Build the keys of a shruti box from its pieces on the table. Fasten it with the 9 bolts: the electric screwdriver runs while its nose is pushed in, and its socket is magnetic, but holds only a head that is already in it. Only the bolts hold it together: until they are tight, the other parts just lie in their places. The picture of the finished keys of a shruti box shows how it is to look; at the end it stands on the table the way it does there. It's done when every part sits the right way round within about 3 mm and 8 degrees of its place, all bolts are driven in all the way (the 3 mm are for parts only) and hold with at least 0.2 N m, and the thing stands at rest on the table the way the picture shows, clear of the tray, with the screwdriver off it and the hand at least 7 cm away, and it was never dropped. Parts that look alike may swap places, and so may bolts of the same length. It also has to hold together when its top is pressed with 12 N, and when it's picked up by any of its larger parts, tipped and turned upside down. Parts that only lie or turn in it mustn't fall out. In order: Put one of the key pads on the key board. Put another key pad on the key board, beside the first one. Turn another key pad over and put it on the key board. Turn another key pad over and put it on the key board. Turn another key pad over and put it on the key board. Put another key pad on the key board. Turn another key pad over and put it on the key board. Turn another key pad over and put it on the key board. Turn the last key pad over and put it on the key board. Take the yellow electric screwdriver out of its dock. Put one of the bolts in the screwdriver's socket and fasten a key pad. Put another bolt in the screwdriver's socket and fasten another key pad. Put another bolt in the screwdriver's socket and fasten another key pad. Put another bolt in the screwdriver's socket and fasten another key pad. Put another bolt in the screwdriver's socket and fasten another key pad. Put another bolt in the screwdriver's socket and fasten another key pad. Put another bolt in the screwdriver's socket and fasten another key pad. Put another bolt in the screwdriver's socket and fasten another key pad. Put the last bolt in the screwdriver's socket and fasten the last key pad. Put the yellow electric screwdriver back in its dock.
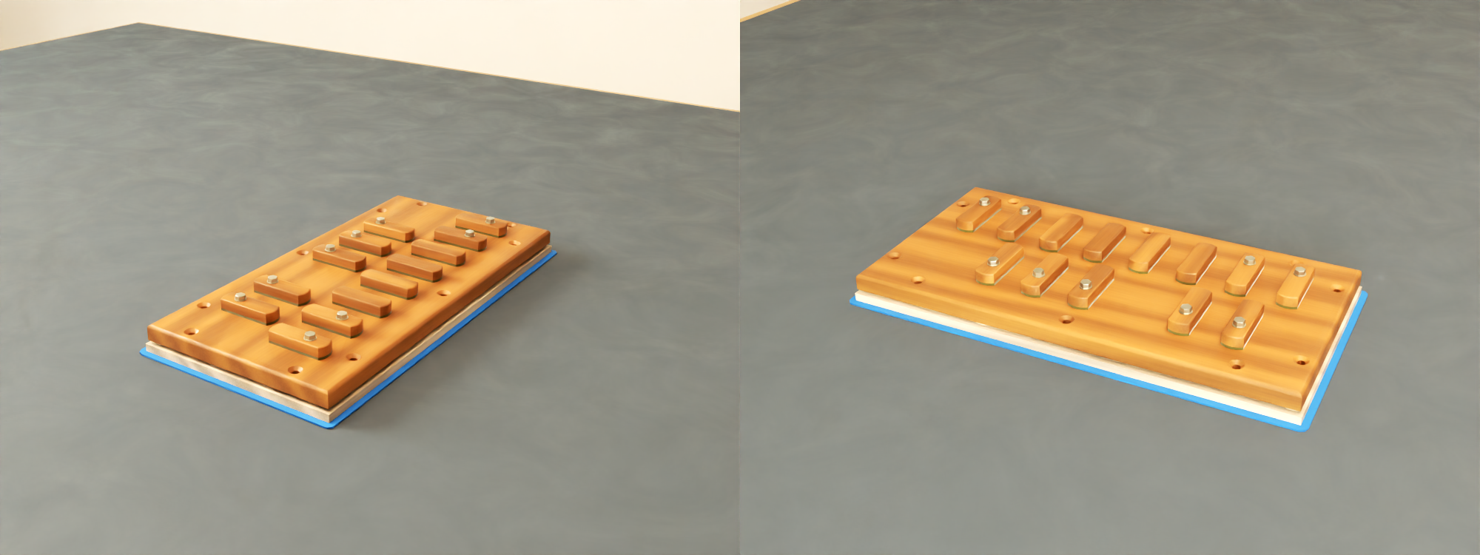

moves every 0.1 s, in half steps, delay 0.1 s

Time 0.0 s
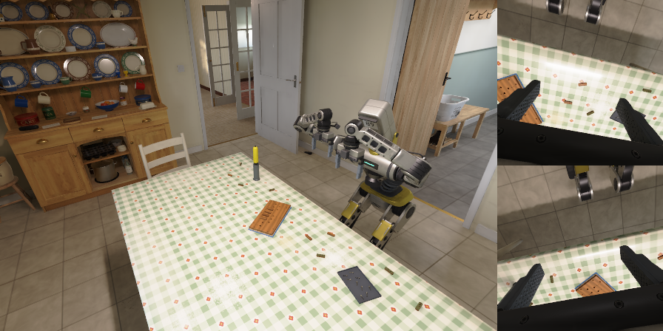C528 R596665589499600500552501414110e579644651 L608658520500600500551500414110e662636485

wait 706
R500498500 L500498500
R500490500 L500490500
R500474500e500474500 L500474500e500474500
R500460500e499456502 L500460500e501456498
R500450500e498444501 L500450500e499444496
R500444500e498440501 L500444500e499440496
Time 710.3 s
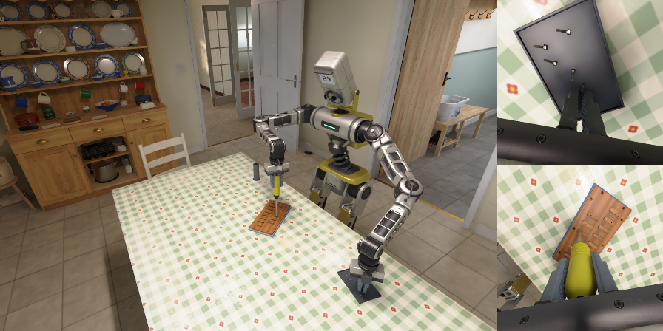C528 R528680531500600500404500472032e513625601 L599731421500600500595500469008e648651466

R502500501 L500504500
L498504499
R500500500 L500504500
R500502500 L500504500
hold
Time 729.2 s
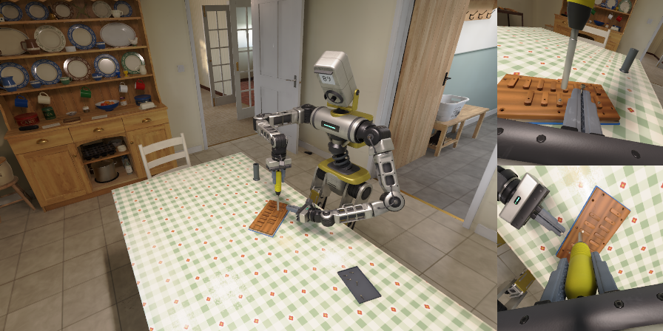C528 R531672530500600499404500472032e513622601 L541712530424515564564499577001e652682494

R554430499
R546452500 L499500502
R529484500
R513510499
R504518499
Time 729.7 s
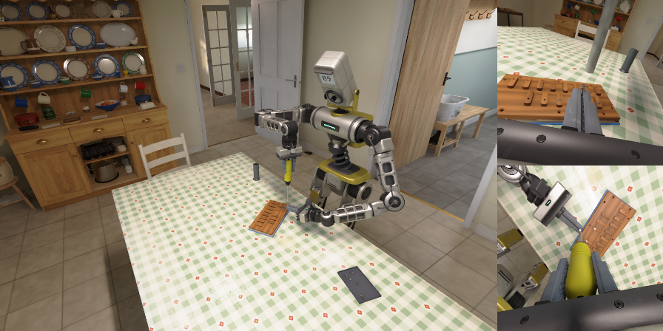C528 R542660530500600499404500472032e515614597 L541712530424515564564499577001e652682494

hold
hold
hold
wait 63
R500500500500504500500
R499504496500524500500
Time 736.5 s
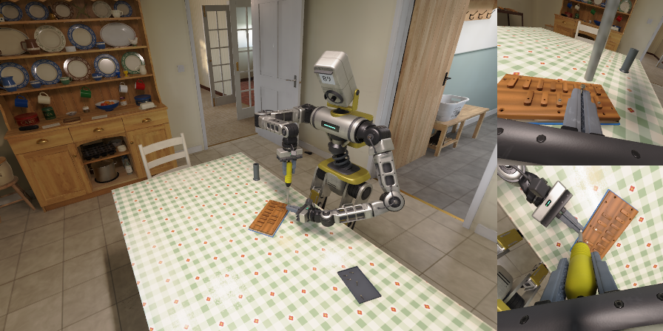C528 R542662530500600499404500472032e515616597 L541712530424515564564499577001e652682494

R498510491500538500500
R498508493500526500500
R499506498
R498502499
R498502501500502500500
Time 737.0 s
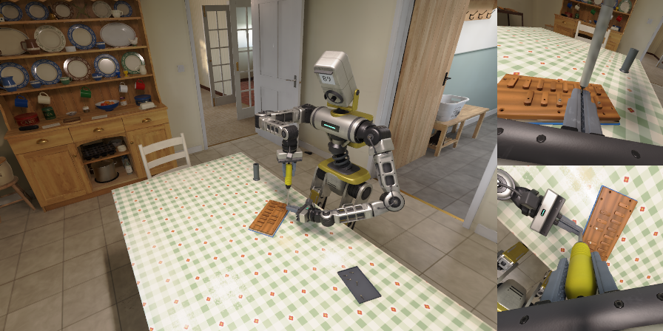C528 R542664529500600499400500490032e516616596 L541712530424515564564499577001e652682494

R498500501500506500500
R498500499500512500500 L500498500
R499500498500514500500
R501500498499514502500
R502500501499514502500
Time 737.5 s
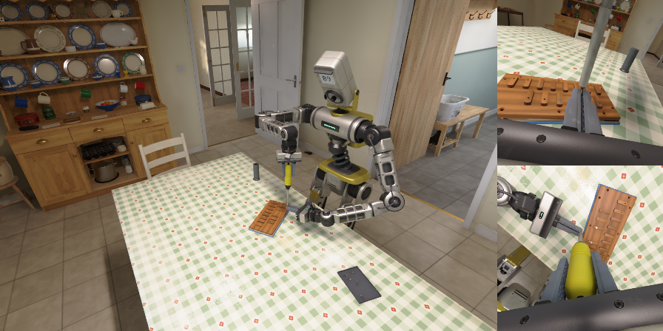C528 R541665529500600500400500498032e516617596 L541712530424515563564499577001e652682494

R501500504500516500500
R501500504500516500500
R499500504500514500500
R498498501500514500500
R496498499
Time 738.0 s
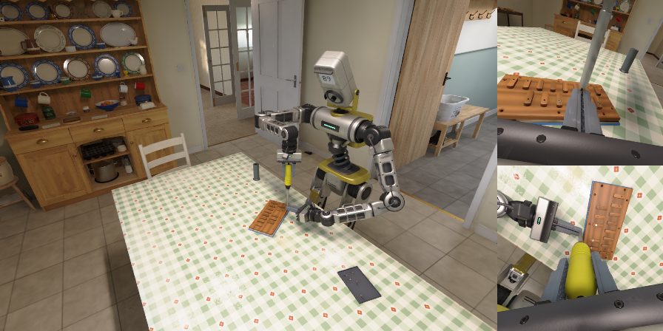C528 R542665529499600499401500512032e515617596 L541712530424515564564499577001e652682494

R499500498500488500500
R503500497499468502500
R504498499499458502500
R504498499499460502500
R502500501500482500500
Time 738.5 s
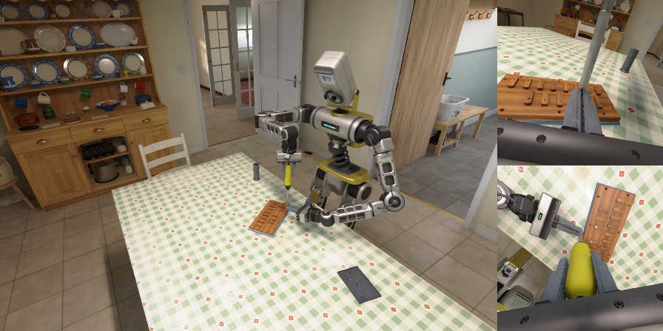C528 R542665529500600499400500496032e516617596 L541712530424515563564499577001e652682494

R500502500500502500500
hold
L500498500
hold
hold
hold
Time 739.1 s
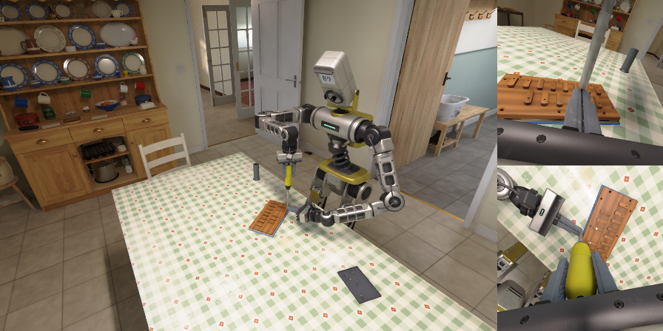C528 R542665529500600499401500490032e516617596 L541712530424515564564499577000e652682494

hold
hold
hold
hold
hold
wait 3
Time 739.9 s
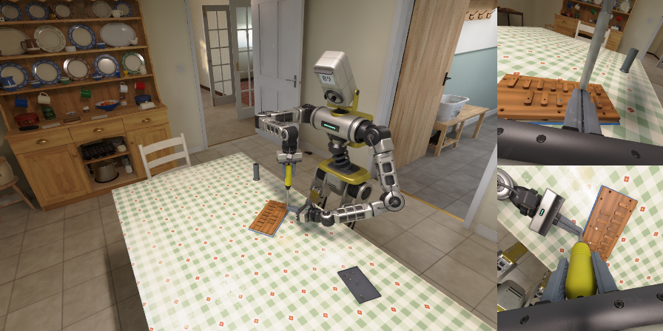C528 R542665529500600499401500490032e516617596 L541712530424515564564499577000e652682494

hold
hold
hold
hold
hold
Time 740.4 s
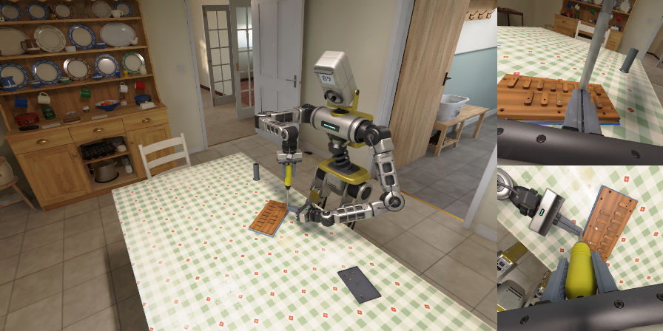C528 R542665529500600499401500490032e516617596 L541712530424515564564499577000e652682494

hold
hold
hold
hold
hold
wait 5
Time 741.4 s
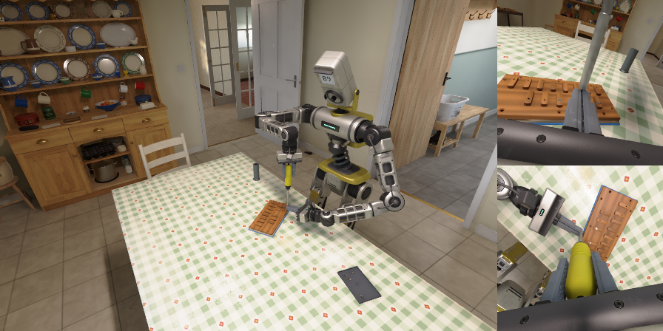C528 R542666529500600499401500490032e516617596 L541712530424515564564499577000e652682494

hold
hold
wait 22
L500500500500500500514
hold
hold
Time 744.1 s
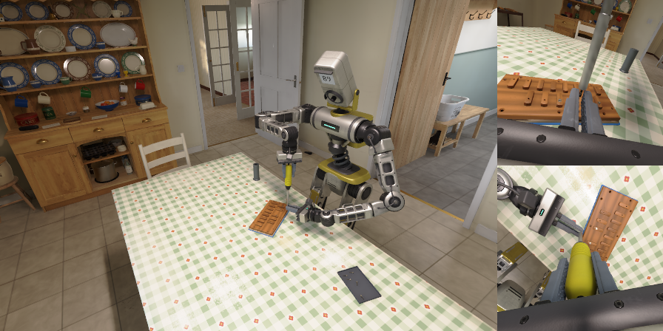C528 R542666529500600499401500490032e516617596 L541712530424515564564499577015e652682494

hold
L508500494
L521498483498500499500
R494500498 L533500464490500497500
R483504495 L540504439476502495500
R465514492 L544510419463506492500
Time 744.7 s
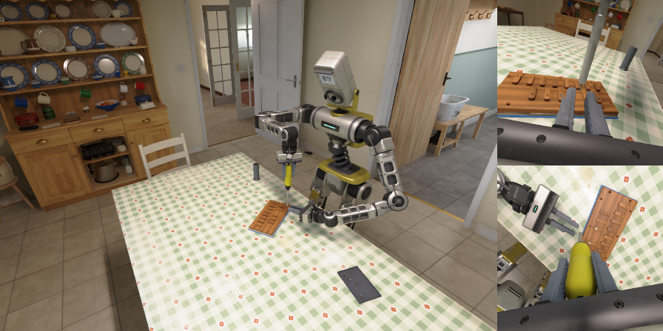C528 R541666529500600499401499490032e516617596 L545711526424518563564501577014e656680492

R449524488 L544510411455510489500
R442528486 L545512409453512489500
R440530485 L548510405451514488500
R453528489 L550510406452516486500
R475524493 L547510401454518485500
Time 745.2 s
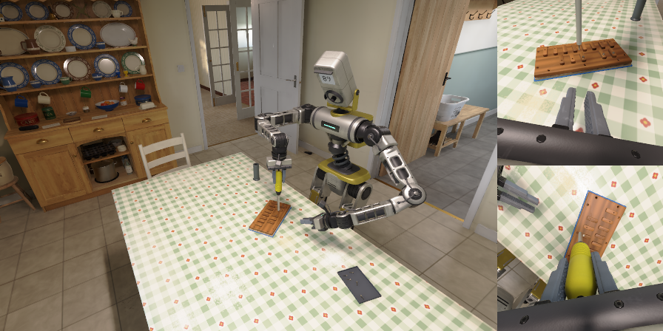C528 R528672526500600500401500490032e515620596 L557714503433549556572524565014e662663477

R490516497 L548512397456520486500
L550512396457522484500
L552510398457524482500
L549510400459524482500
L549510400460526480500
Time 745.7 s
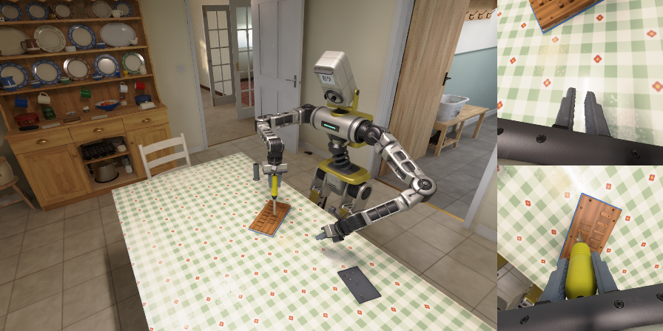C528 R525676525500600499401500490032e515622596 L571717475452578541587534537014e664651470

L552508398462528479500
L551504400465528478500
L553502403465528476500
L551502402465530476500
L549504400468532474500
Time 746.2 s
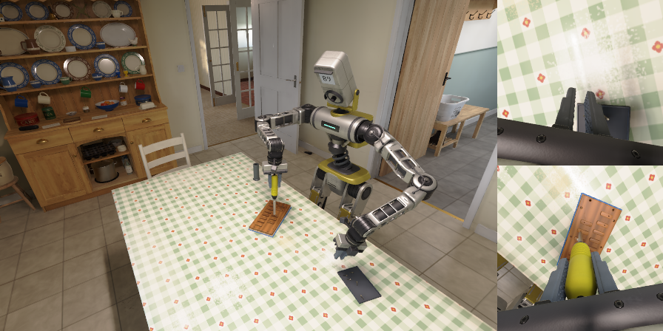C528 R525676525500600499401500490032e515622596 L585719448477595520597523502014e660646467

L545512409474528474500
L537518427479522478500
L524526453485516485500
L510534478
L504530495496502499500
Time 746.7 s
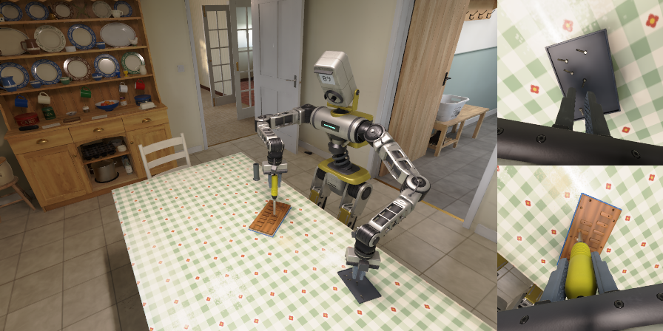C528 R525676525500600499401500490032e515622596 L596723427500600502597501477014e653647466

L500516500
L499504502500500500500
hold
hold
hold
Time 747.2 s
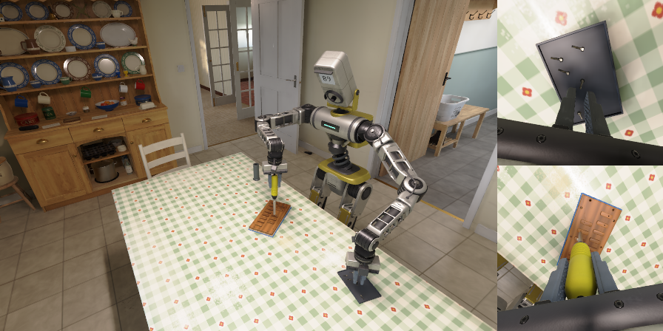C528 R525676525500600499401500490032e515622596 L596727426500600500597500476014e652649466

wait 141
L500500500500500500494
R500504500 L500508500
R500510500 L499518502
R500514500 L499520502
R499512502 L499514502
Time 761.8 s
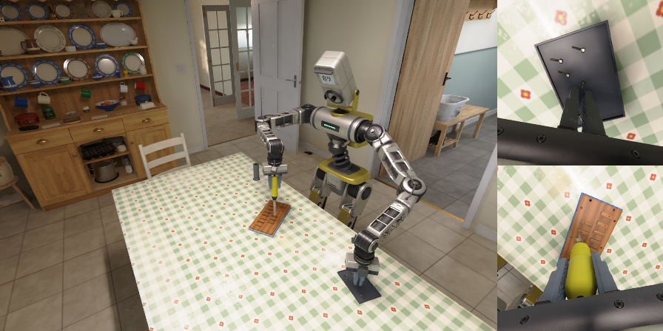C528 R525678525500600499401500490032e515623596 L596729426500600500597500476007e651650466

R499508502 L499508502
R498504499 L500504500
L500504500
R500500500 L500504500
L502504501
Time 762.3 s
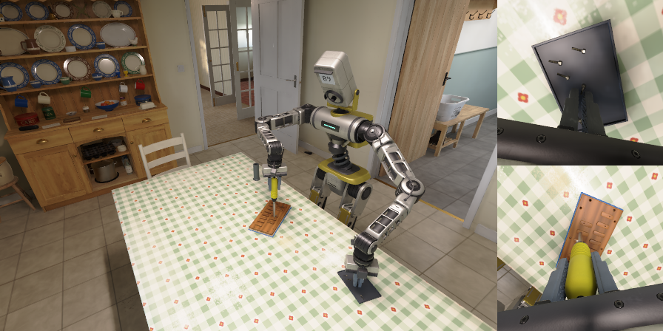C528 R524680525500600499401500490032e515624596 L596731427500600500597500476007e650651467

L502504501
R500500500
R501500498 L500502500
L500504500
L500504500
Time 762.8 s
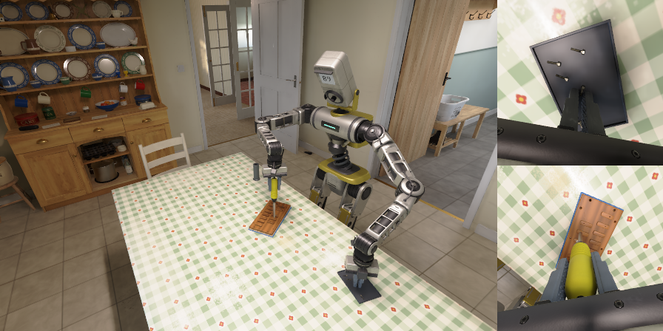C528 R524681525500600499401500490032e515625596 L596732427500600500597500476007e650651467

R500500500498500499500
hold
R500500500
R500502500
hold
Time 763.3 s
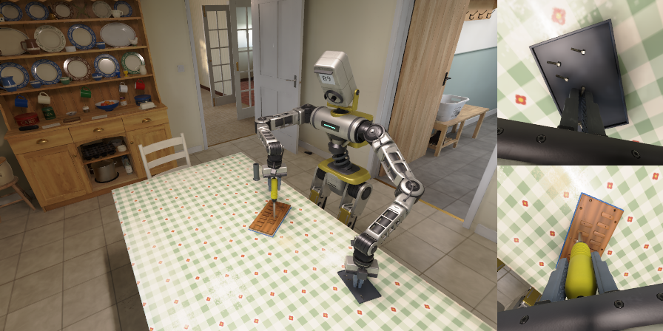C528 R524681525500600499401500490032e515625596 L596733427500600500597500476007e650652467

hold
L500502500500500500493
hold
hold
hold
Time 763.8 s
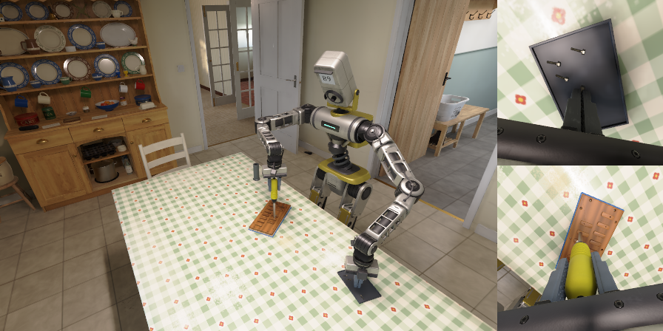C528 R524681525500600499401500490032e515625597 L596733427500600500597500476001e650652467

hold
hold
hold
hold
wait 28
R500500500 L500496500
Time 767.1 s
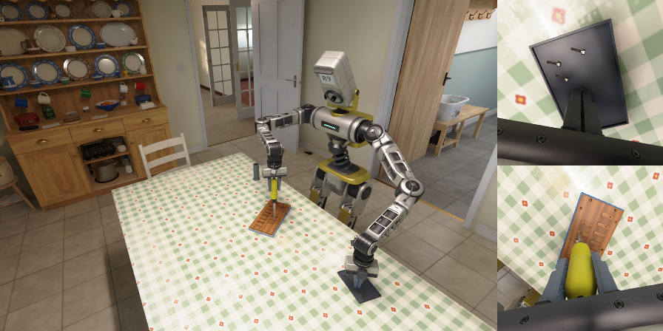C528 R524681525500600499401500490032e515625597 L596733427500600500597500476001e650652467

R502502501 L501480502
R502506501 L497466512503496503500
R499508502 L483462537509490511500
R499508502 L467472564516482517500
R498510499 L456484583523476521500
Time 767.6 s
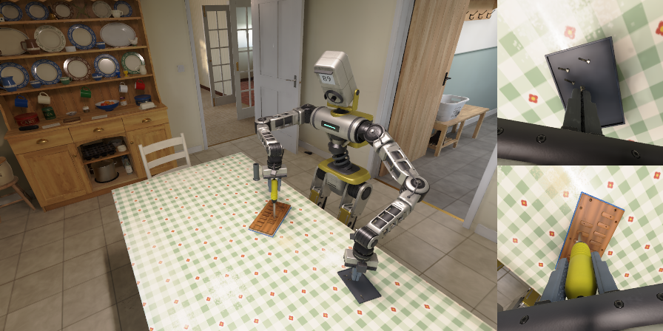C528 R524682525500600499401500490032e515626597 L594726432495600504598506481001e654649466

R498514499 L449492593528472525500
R498514499 L444492594530470525500
R500512500 L442490594533472524500
R498512499 L443490592533474522500
L445490590534474520500
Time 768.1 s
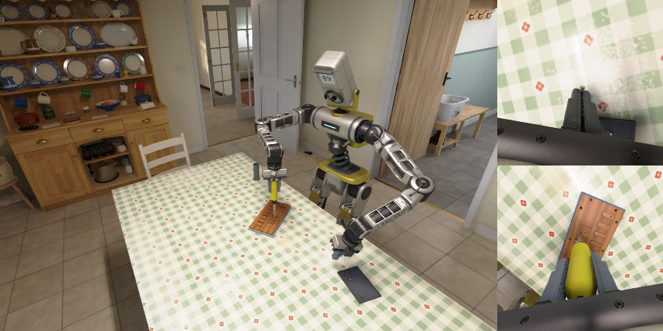C528 R524683525500600499400500490032e515626597 L580723457470592526595528511001e659649468

L450488590536474521500
L452488590538474519500
R500512500 L451490592539476517500
L450488596539478515500
R500512500 L449484598541480516500
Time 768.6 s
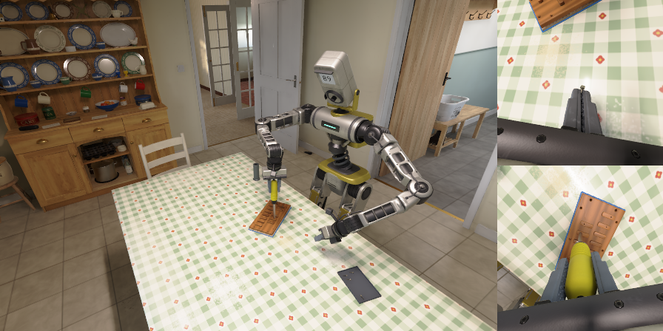C528 R524684525500600499401500490032e515626596 L566720482448573544583533544001e662655471

L449484598541482516500e492536521
R500512500 L452484597542484514500
R500514500 L454486595544484513500
L453486593544486513500
L452486590545488511500
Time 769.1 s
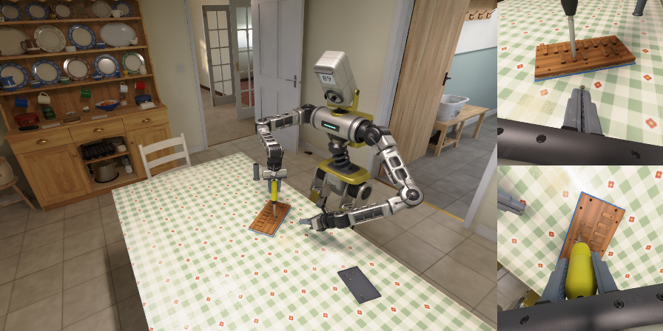C528 R524684525500600499401500490032e515626596 L553715508431544558570521568001e659666478

L451486592545490511500
L457486586541492510500
R499512498 L469490566529496506500
L480494540517498505500
R501514498 L491498516508500502500
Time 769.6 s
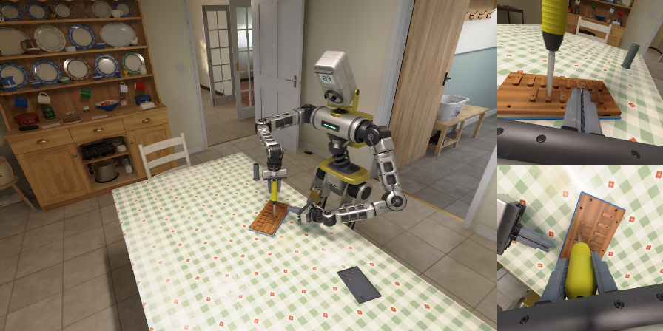C528 R524684525500600499401500490032e516626596 L542712529425517563564501577001e653681493

hold
R500514500
hold
L498500499
hold
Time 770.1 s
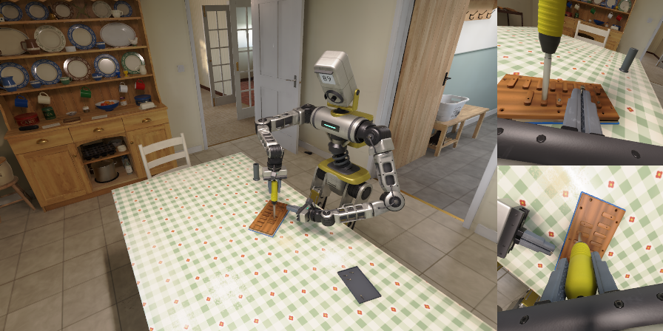C528 R524684525500600500401500490032e516626596 L541711530424516564564500576001e652683494

R500514500
hold
R498514499
hold
R500514500
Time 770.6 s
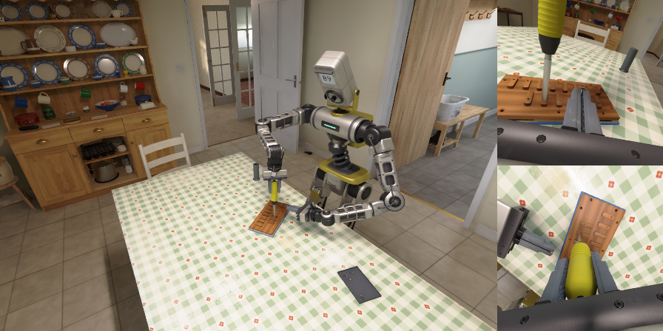C528 R524684525500600499401500490032e516627596 L541711530424516564564500576001e652683494

hold
hold
R500514500
hold
hold
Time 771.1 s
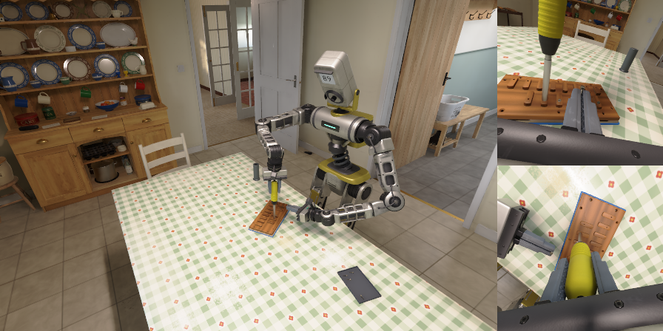C528 R524685525500600499401499490032e516627596 L541711530424516564564500576001e652683494

R500514500
hold
hold
hold
hold
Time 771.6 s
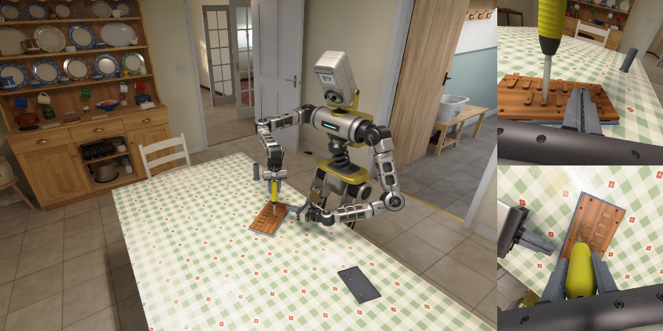C528 R524685525500600499401499490032e516627596 L541711530424516564564500576001e652682494

hold
hold
hold
hold
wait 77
R501508498
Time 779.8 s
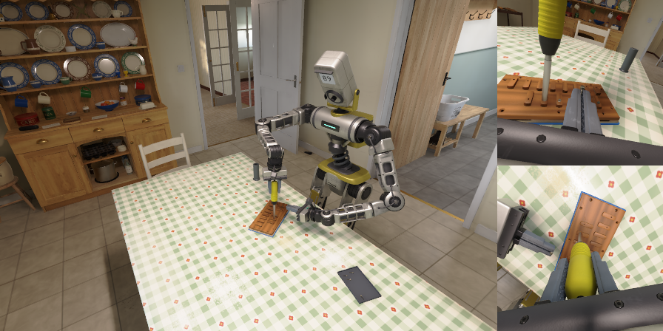C528 R524685525500600499401499490032e516627596 L541711530424516564564500576001e652682494

R502498499
R500482500
R500468500
R510444503
R528430510
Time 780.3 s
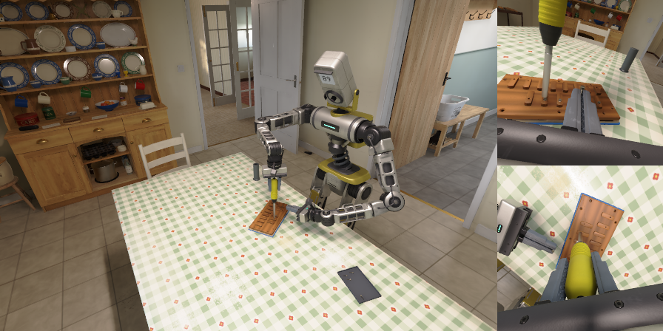C528 R525680525500600499401500490032e515625597 L541711530425516564564500576001e652683494

R548424516
R564422524
R564434524
R551452519
R535480510
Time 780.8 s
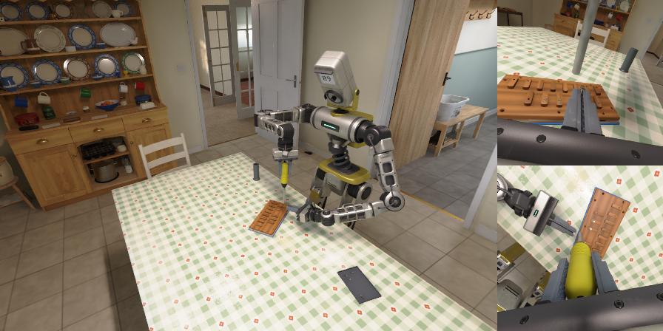C528 R539661530499600498401499490032e515616598 L541711530425516564564500576001e652682494

R518508503
R506518502
hold
hold
hold
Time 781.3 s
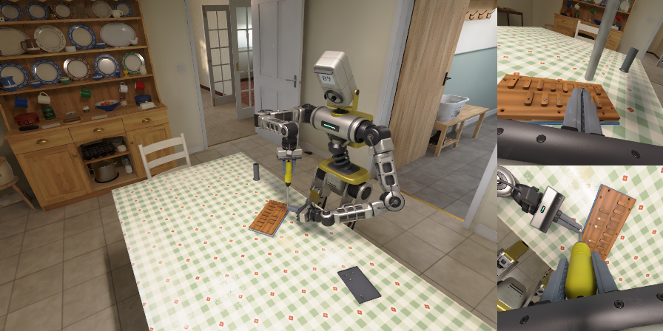C528 R542662531500600499401500490032e515616597 L541711530425516564564500576001e652682494

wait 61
R500498500500502500500
R501502498500512500500
R500508494500524500500
R498510493502528501500
R498508493502526501500
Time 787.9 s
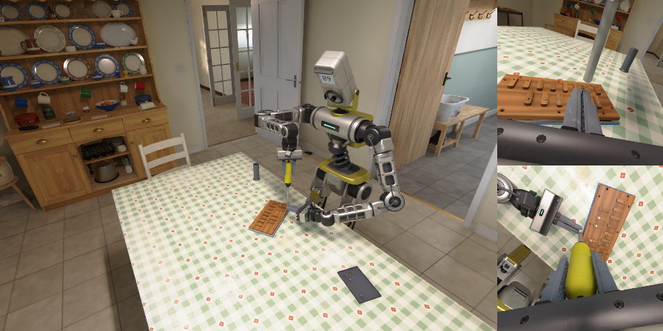C528 R542663530500600499400500499032e515616597 L541711530425516564564500576001e652683494

R499506496500516500500
R501504498
R500502500
R500502500500500500500
R499502498500506500500 L500498500
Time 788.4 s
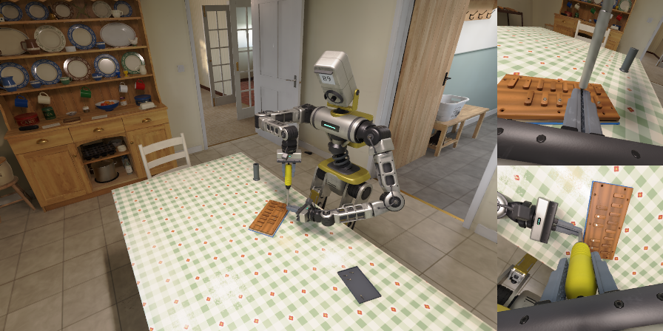C528 R542665529500600499401500512032e515617596 L541711530425516564564500576001e652683494

R499500498500512500500
R501500498499514502500 L500496500502500501500
R502500499499516502500
R504500501500516500500
R503500503498514499500
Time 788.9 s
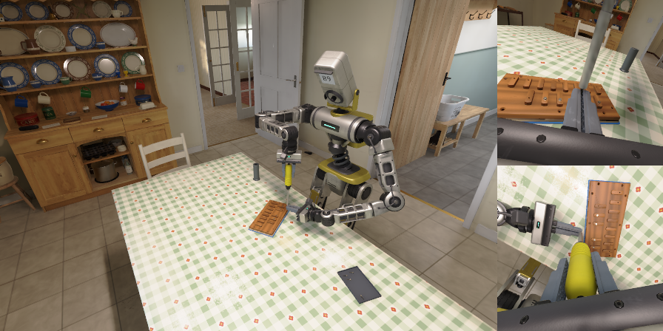C528 R542665529499600500402500522032e516617595 L541712530424516564564499577001e652682494

R503500505498514499500
R499500504501514498500
R498500501501514498500 L500500500
R496498499501512498500
R501498498502492501500
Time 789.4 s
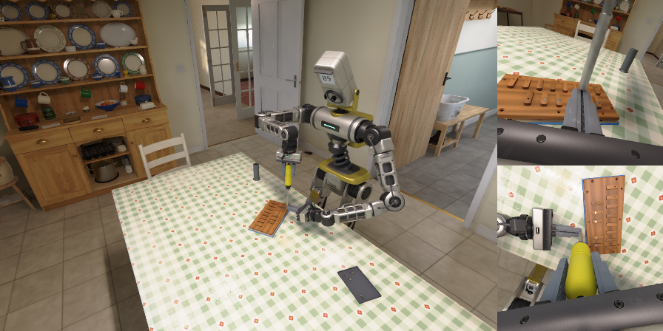C528 R542665529500600499406500535032e515617596 L541711530425515564564499576001e652682494

R502498499502470501500
R504498499500458500500
R504500501500458500500
R502500501500478500500
R502502501500500500500
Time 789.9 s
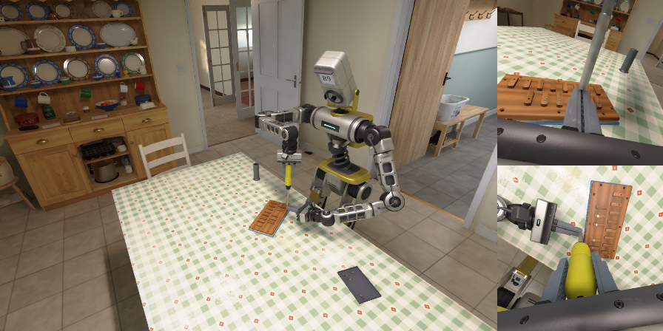C528 R542665529499600499401499511032e516617596 L541711530424515564564499577001e652683494

hold
hold
R499500502501502498500
hold
hold
